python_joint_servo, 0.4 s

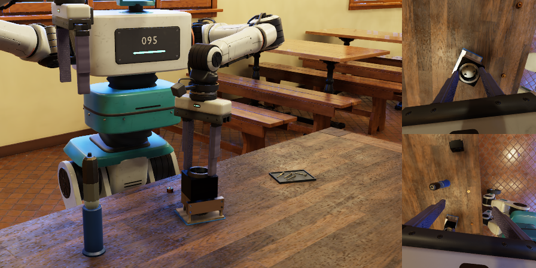R joints 121 62 -85 109 -64 115 -32, 362 -300 1090, 0 0 -100, -100 8 0, 128. L joints 99 4 -100 77 -79 80 5, 474 -44 881, 1 -4 -100, -92 -39 0, 57. Torso joints 303. Base. Camera 1441 -697 1311, -79 54 -29, 56 83 2
right.servo_j([2.112, 1.081, -1.478, 1.897, -1.110, 2.008, -0.554])
right.gripper.move(0.128)
left.servo_j([1.732, 0.073, -1.752, 1.349, -1.371, 1.399, 0.082])
left.gripper.move(0.057)
torso.move(0.303)
base.move(0.000, 0.000, 0.000)

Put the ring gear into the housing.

right.servo_j([2.112, 1.081, -1.478, 1.898, -1.110, 2.008, -0.553])
left.servo_j([1.729, 0.040, -1.761, 1.305, -1.363, 1.428, 0.072])
left.gripper.move(0.047)
